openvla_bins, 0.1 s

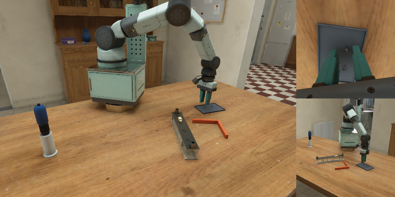R 321 16 1043, -1 92 40, -60 -33 73, 27. Camera 472, 2 -92 -40

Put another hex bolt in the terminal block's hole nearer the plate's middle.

126 129 128 128 137 132 74
